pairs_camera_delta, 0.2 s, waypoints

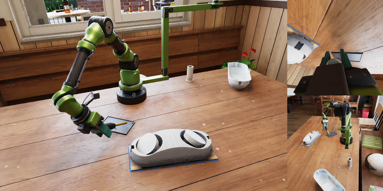R -155 148 771, 46 60 65, -84 6 54, 35. Camera 556, -5 -87 -49

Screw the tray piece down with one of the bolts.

position x=-8 y=-7 z=+0 rotation rx=+2.0 ry=+3.1 rz=+2.0 grip=-35
